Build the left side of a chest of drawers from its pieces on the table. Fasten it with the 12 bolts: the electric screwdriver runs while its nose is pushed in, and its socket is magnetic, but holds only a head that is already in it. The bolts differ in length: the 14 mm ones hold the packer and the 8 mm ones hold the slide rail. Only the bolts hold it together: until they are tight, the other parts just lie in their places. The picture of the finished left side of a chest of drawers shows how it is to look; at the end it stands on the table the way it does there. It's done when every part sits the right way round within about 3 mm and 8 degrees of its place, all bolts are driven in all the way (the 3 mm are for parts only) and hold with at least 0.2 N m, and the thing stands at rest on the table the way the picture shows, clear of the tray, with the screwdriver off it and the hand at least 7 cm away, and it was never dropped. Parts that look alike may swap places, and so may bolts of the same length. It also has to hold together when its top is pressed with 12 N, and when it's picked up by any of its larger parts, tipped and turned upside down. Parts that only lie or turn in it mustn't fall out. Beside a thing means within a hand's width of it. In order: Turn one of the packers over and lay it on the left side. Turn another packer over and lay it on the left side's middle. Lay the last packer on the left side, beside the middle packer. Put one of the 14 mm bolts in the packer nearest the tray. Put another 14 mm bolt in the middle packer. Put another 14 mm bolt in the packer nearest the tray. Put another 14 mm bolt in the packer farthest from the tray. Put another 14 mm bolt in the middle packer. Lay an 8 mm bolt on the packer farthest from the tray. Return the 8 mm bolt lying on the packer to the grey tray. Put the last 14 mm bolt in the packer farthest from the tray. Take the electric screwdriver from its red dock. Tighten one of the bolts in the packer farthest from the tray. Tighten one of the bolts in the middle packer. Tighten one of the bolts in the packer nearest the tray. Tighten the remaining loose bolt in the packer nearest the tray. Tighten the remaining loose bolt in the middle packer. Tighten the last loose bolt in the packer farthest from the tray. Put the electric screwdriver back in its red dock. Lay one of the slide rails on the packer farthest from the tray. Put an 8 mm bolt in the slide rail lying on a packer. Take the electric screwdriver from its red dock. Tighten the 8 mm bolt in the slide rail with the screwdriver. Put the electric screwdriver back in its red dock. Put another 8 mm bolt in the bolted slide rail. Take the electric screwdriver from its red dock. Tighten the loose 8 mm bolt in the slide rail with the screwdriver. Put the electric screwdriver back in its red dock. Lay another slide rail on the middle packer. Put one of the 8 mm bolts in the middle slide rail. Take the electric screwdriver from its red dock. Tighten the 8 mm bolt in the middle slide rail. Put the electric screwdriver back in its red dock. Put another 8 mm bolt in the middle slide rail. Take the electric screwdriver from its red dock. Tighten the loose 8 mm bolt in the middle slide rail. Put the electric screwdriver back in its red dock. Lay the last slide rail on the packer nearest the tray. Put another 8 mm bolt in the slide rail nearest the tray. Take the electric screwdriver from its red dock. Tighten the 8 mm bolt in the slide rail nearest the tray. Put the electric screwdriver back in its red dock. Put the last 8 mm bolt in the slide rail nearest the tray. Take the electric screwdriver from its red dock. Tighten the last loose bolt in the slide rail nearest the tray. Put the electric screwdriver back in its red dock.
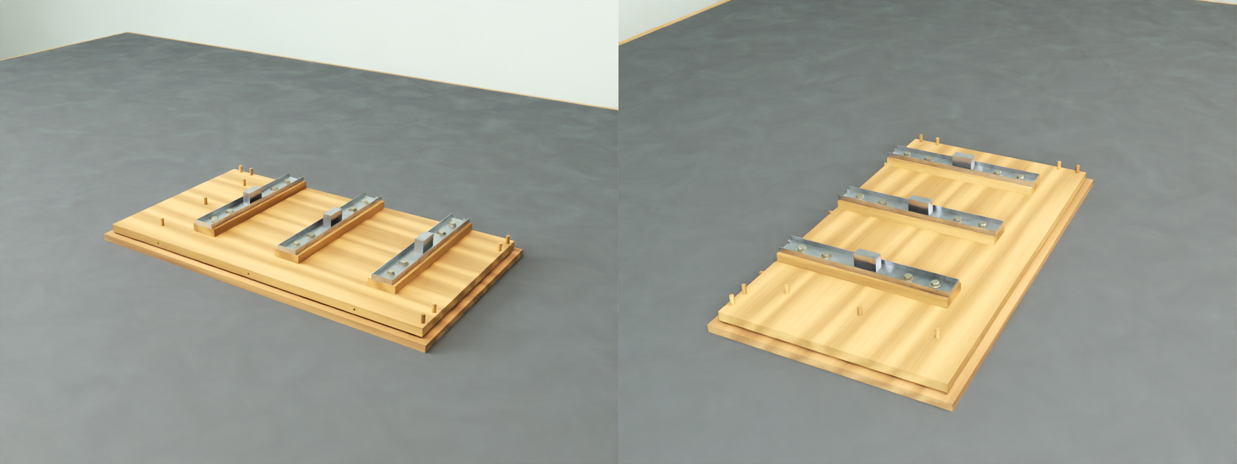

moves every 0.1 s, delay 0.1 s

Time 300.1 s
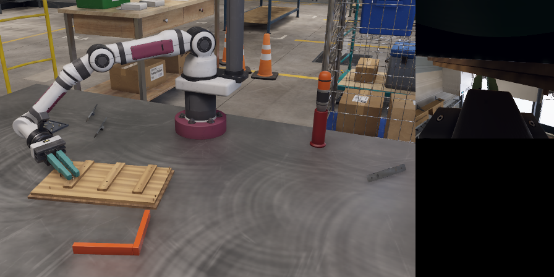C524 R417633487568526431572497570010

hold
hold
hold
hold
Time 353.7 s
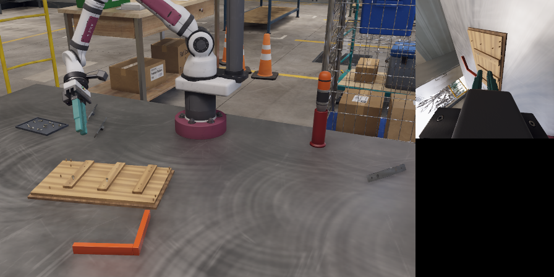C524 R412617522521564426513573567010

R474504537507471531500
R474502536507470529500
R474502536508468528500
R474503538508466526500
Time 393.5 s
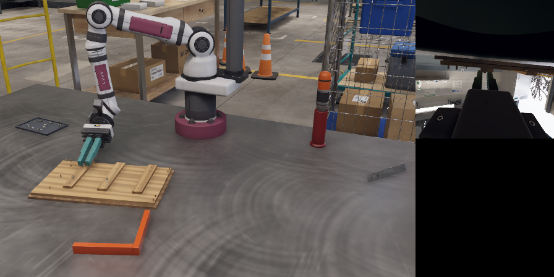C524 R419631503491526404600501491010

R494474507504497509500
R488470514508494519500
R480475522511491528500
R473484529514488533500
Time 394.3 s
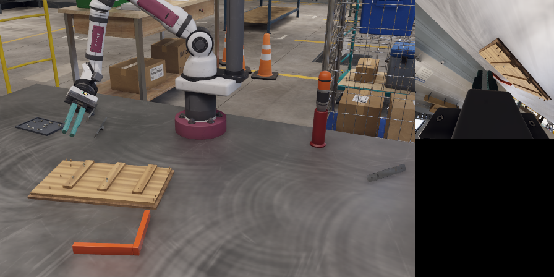C524 R402617522491550414567567532010

R473503529517478533500
R474503530517477531500
R475503529517476530500
R475504528517474530500
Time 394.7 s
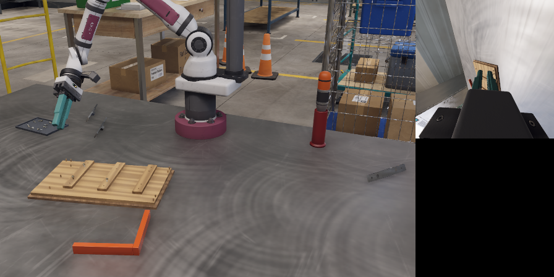C524 R391618535491566425516575564010

R476503526517473528500
R478503525517472526500
R478502525517470525500
R477501526518468524500
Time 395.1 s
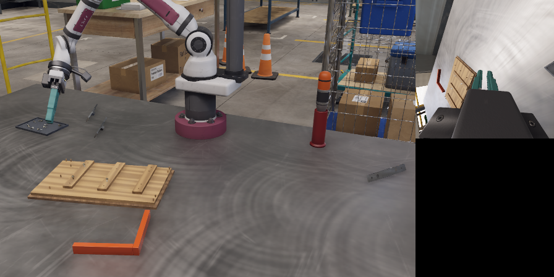C524 R382619544491577437466557575010

R476501528518467522500
R475502529517467520500
R475503529517466518500
R476503530517465517500
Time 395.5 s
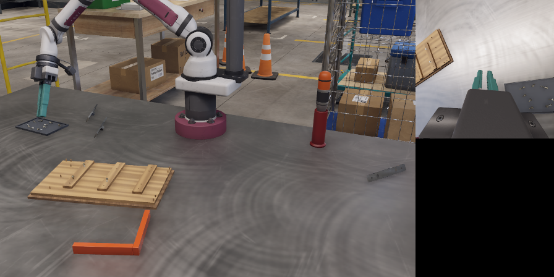C524 R371619558492589456416518551010

R476503531517464515500
R475503531517463514500
R474506532516462512500
R473508534516462510500
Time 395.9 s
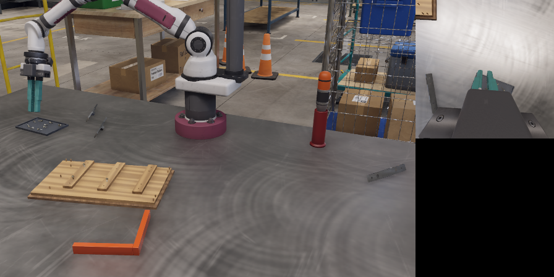C524 R360620571493596474400492500010

R472512536516462508500
R473517535516464506500
R479525527513471504500
R486530517509480502500
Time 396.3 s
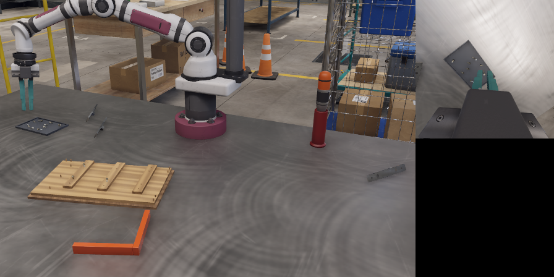C524 R351626584494599490412490453010

R492527508505489502500
R496519503
R498512501
R499506500
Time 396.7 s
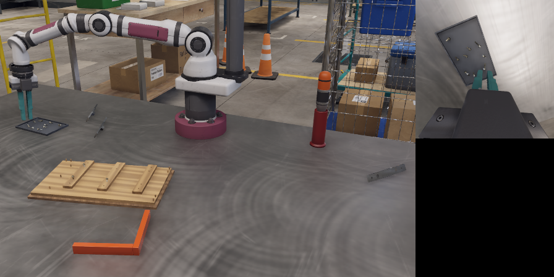C524 R348636587493600495420491441010

hold
R500501500
hold
hold
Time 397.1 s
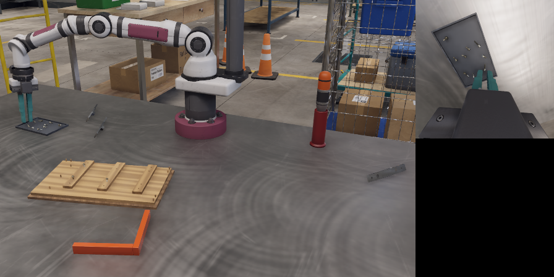C524 R348636587493600495420491441010

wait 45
R500502500500501500500
R500503500
R500503500500501500500
R499502500
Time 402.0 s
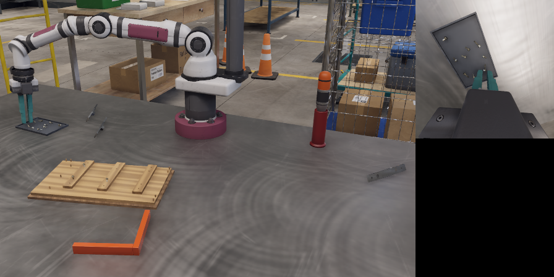C524 R348637587493600495419491442010

R499503500
R500504500
R501503500
R501502500
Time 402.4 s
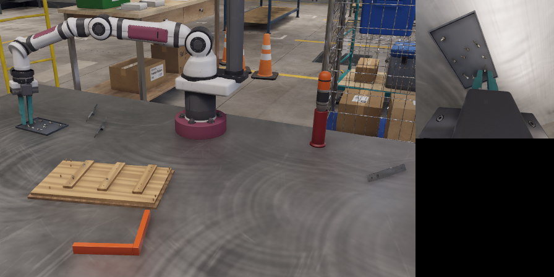C524 R348639587493600495419491442010

R500502500
hold
R500501499
R500501499500500500490
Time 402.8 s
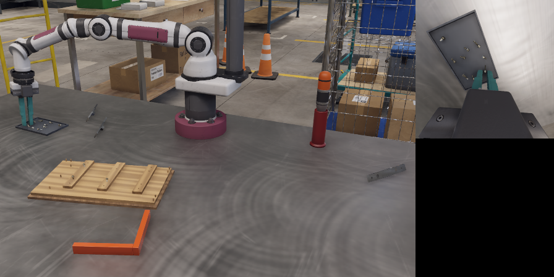C524 R348639587493600495419491442010

hold
hold
hold
hold
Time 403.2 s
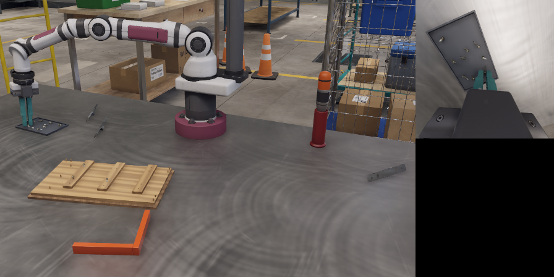C524 R348639587493600495419491442006

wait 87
R500498500
R501490500
R502480498499502500500
R506471491497507499500
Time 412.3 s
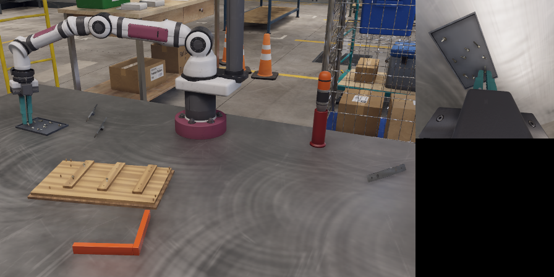C524 R348635587492600494418490443006

R513468483494513497500
R525472475492519495500
R535479468490524493500
R538486465488527491500
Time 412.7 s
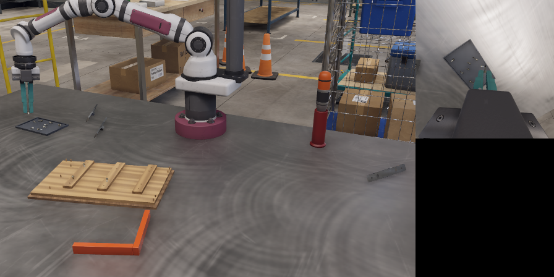C524 R358624577494599485406490468006

R538491464487528489500
R539495463487530487500
R540496463487531486500
R541497463487532484500
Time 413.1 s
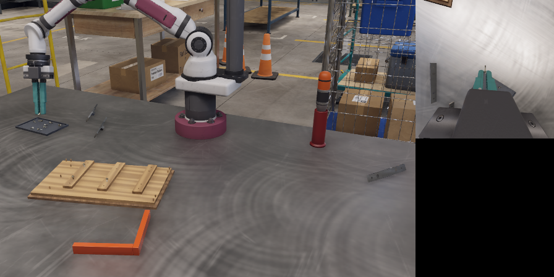C524 R376620559500594466402507518006

R541496462487533481500
R540496461487533479500
R540496461488532477500
R541495461488532475500
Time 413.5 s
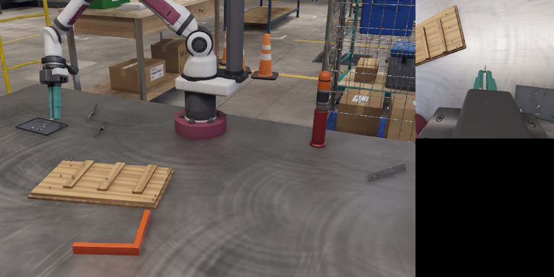C524 R391619545506587451424536554006

R541495462488531473500
R540496463489530471500
R539496463490529470500
R540497462490527469500
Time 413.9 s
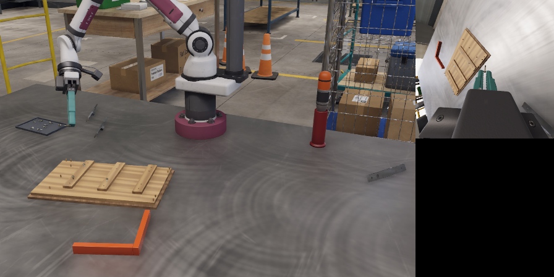C524 R410617527512572432482569570006

R539497463490526468500
R538496463491525466500
R537495463492522465500
R538494464493520465500
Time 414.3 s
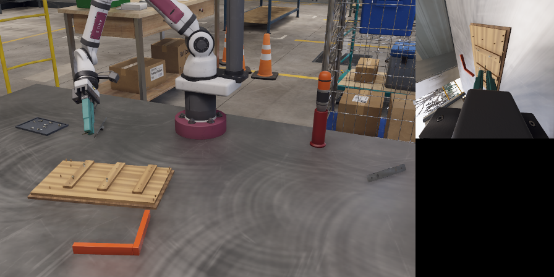C524 R427616511518556419541570558006

R539494464493518466500
R539496463494516466500
R538499463494514466500
R537501464495512468500
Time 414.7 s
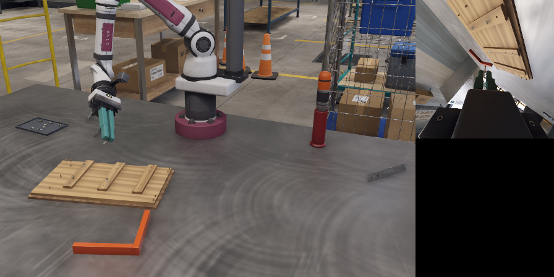C524 R441614497521542412578547541006

R537504465495510469500
R537509465496509471500
R535515468496507474500
R525523478497505481500
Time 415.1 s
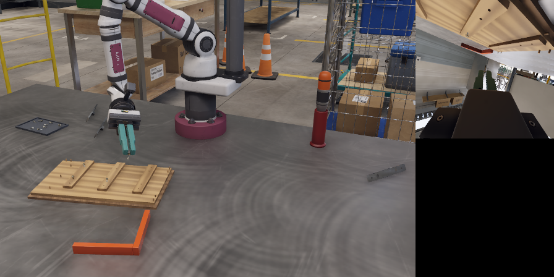C524 R458619481524525406596509527006

R514528487498503487500
R506524495
R502516499501500498500
R501509501
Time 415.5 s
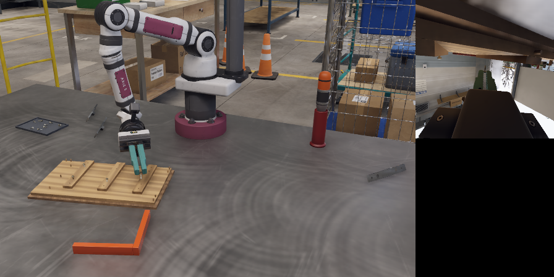C524 R460628479525522406597501526006

R500506500
R500503500
hold
hold
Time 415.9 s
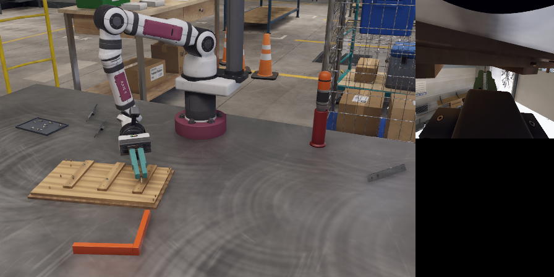C524 R460629479525523406597501526006

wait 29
R500501500
R500501501
R500501501
R500502500
